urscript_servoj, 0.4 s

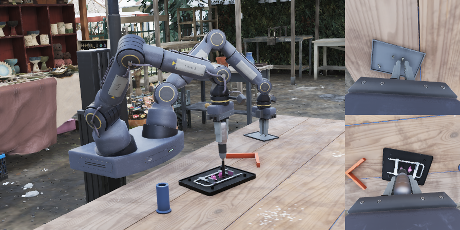R joints -3 43 30 86 -41 72 47, 497 -56 161, 1 0 -100, 0 -100 0, 35. L joints 40 33 -5 89 -17 45 -137, 386 534 28, 0 0 -100, 97 -23 -1, 10. Torso joints 455. Base. Camera 1277 -1398 583, -58 79 -21, 81 58 -6
servoj([-0.0605, 0.7513, 0.5299, 1.4941, -0.7085, 1.2479, 0.8208]) # right
rq_move(175) # right
servoj([0.6972, 0.5745, -0.0890, 1.5535, -0.2937, 0.7866, -2.3850]) # left
rq_move(232) # left
set_torso([0.455])
set_base([0.000, 0.000, 0.0000])

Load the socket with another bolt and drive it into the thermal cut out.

servoj([-0.0597, 0.7589, 0.5265, 1.4947, -0.7105, 1.2421, 0.8217]) # right
rq_move(255) # right
servoj([0.6967, 0.5744, -0.0890, 1.5527, -0.2938, 0.7878, -2.3846]) # left
set_base([0.000, 0.000, 0.0001])
